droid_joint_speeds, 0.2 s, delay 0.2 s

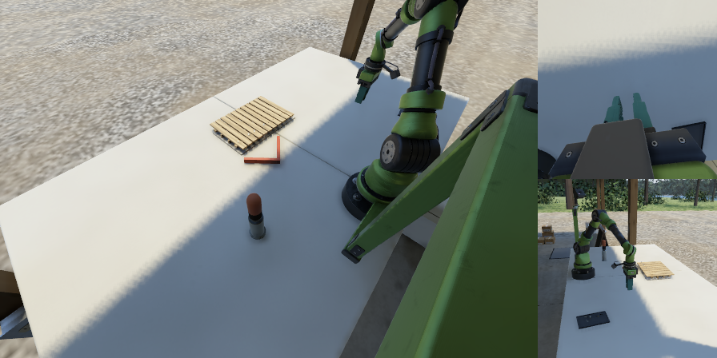R joints 53 36 -6 89 -13 64 -80, 254 -398 834, 0 0 -100, 4 -100 0, 22. Camera 29 445 1297, 40 -44 -80, -74 -67 0

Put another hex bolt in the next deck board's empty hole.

[0.10, 0.34, -0.48, -0.45, 0.09, 0.38, -0.22, 0.71]
